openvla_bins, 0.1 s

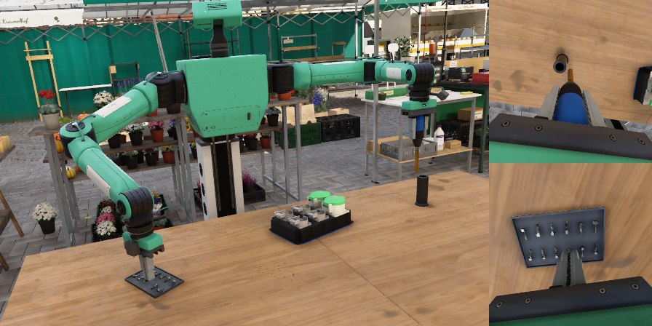R -258 300 1105, 10 96 27, 78 9 -62, 3. L 609 -100 1437, 7 96 27, -94 15 -30, 36. Base. Camera 600, -7 -96 -27

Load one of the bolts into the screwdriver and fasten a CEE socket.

141 120 137 136 140 114 1 111 130 122 128 128 128 0 128 128 128
